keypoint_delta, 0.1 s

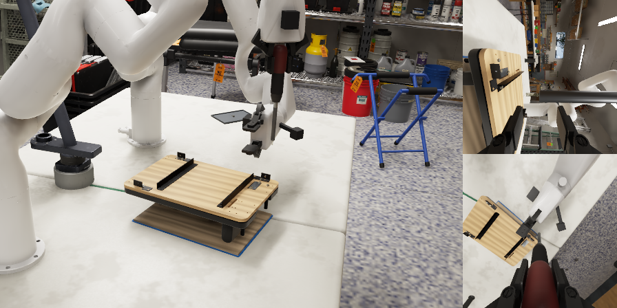R 121 247 1087, 2 100 0, 96 -2 29, 34. L 72 438 1090, -38 2 -92, -2 -100 -1, 50. Camera 610, 2 40 91, 100 -5 0

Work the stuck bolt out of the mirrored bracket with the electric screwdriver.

R500500500532499505465500493
